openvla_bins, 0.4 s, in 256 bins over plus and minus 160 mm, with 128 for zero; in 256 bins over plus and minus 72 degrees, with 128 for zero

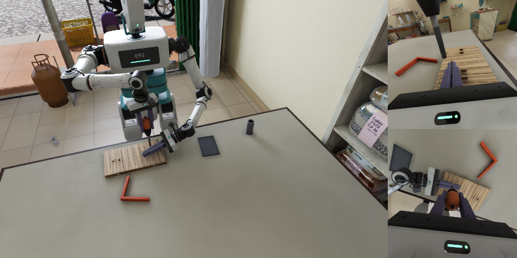R -222 -6 1176, 1 75 66, -86 35 -38, 37. L -255 130 1293, -87 48 -7, -39 -60 70, 2. Base. Camera 1761, -2 -75 -66

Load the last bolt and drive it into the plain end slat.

144 121 133 127 127 127 55 177 115 136 127 119 126 0 128 128 128
